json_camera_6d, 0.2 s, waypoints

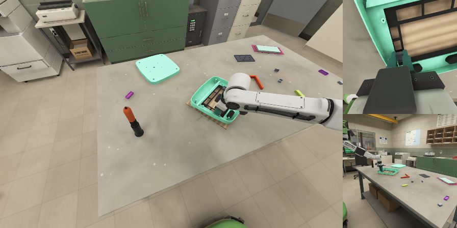R 264 -18 657, 2 42 91, 66 -69 30, 18. Base. Head -20 56. Camera 1333, 0 -56 -83
{"arm": {"position": [0.264, -0.018, 0.657], "rotation": [-0.750, -0.595, 0.288, 0.661, -0.688, 0.300], "gripper": 0.018}, "base": [0.000, 0.000, 0.000], "head": [-0.347, 0.979]}

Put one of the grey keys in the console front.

{"arm": {"position": [0.264, -0.016, 0.656], "rotation": [-0.750, -0.595, 0.289, 0.661, -0.687, 0.301], "gripper": 0.009}, "base": [0.000, 0.000, 0.000], "head": [-0.346, 0.979]}
